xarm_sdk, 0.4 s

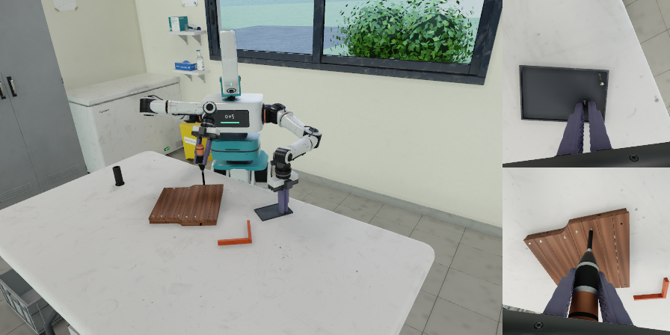R 431 -96 171, 52 -14 -84, 26 97 0, 36. L 574 304 15, 0 0 -100, -66 75 1, 9. Base. Camera 1914 384 875, -89 -14 -44, -14 99 -4
right.set_servo_cartesian([430.9, -95.9, 171.1, -179.9, 32.9, 165.0])
right.set_gripper_position(240)
left.set_servo_cartesian([574.2, 304.0, 15.1, 179.7, 0.0, -138.5])
left.set_gripper_position(60)
base.move(0.0, 0.0, 0.0)

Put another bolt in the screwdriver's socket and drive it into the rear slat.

right.set_servo_cartesian([431.3, -96.0, 167.0, -179.9, 33.0, 165.0])
right.set_gripper_position(0)
left.set_servo_cartesian([574.4, 303.8, 15.1, 179.7, 0.0, -138.6])
left.set_gripper_position(0)
